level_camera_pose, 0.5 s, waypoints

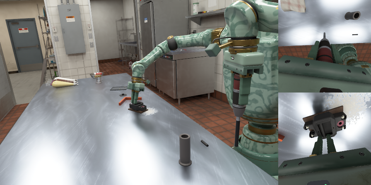R -65 419 1222, -20 96 -21, 68 -2 -73, 14. L 252 188 517, -1 100 0, -2 0 100, 34. Base. Camera 480, -2 28 96, 100 8 0
R484605555480596479568498427014 L563547379499600500498500600034 B500500500

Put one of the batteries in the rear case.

R481605553 L563547379499600500498500600024
